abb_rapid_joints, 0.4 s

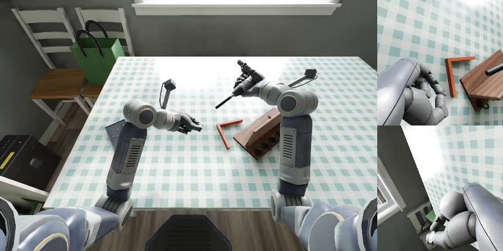R joints 34 29 -27 108 39 -65 141, 605 -184 274, 76 59 27, 44 -16 -89, 2, tips 15 20 127, 20 32 115, 6 43 77, -10 38 75, -22 36 74. L joints 1 23 -20 109 37 -91 78, 436 -50 143, -20 -88 -43, -80 -10 58, 0, tips 17 -39 106, 19 -51 108, 7 -43 67, -10 -41 59, -21 -40 54. Torso joints 504. Base. Head 0 53. Camera 108 -1 597, 60 0 -80, 0 -100 0
T_ROB_R: MoveAbsJ [34.0,29.4,-27.3,108.5,39.1,-64.7,140.7], vmax, fine, tool0;
T_ROB_R: g_MoveTo 2.4;
T_ROB_R: Set_thumb [15.0,20.3,127.0];
T_ROB_R: Set_index [20.3,32.3,115.2];
T_ROB_R: Set_middle [5.8,43.1,77.3];
T_ROB_R: Set_ring [-9.9,38.0,75.2];
T_ROB_R: Set_little [-22.2,36.3,73.6];
T_ROB_L: MoveAbsJ [1.4,23.1,-20.5,109.0,37.1,-91.3,78.2], vmax, fine, tool0;
T_ROB_L: g_MoveTo 0.0;
T_ROB_L: Set_thumb [17.1,-38.6,106.2];
T_ROB_L: Set_index [19.2,-51.3,107.5];
T_ROB_L: Set_middle [6.8,-43.5,66.6];
T_ROB_L: Set_ring [-9.7,-41.5,59.4];
T_ROB_L: Set_little [-21.3,-40.3,53.8];
Set_torso [503.8];
Set_base [0.0,0.0,0.0];
Set_head [0.0,53.0];

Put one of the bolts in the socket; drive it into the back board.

T_ROB_R: MoveAbsJ [32.7,30.4,-28.8,110.7,33.4,-68.6,143.3], vmax, fine, tool0;
T_ROB_R: g_MoveTo 0.0;
T_ROB_R: Set_thumb [15.5,28.5,126.6];
T_ROB_R: Set_index [20.4,31.2,114.5];
T_ROB_R: Set_middle [5.9,42.9,73.9];
T_ROB_R: Set_ring [-9.9,40.1,66.3];
T_ROB_R: Set_little [-21.1,39.3,59.6];
T_ROB_L: MoveAbsJ [1.4,23.0,-20.5,109.0,37.1,-91.3,78.1], vmax, fine, tool0;
T_ROB_L: Set_thumb [16.8,-40.7,105.4];
T_ROB_L: Set_index [19.7,-47.4,104.7];
T_ROB_L: Set_middle [6.8,-43.5,67.1];
T_ROB_L: Set_ring [-9.7,-41.6,59.3];
T_ROB_L: Set_little [-21.1,-40.4,53.7];
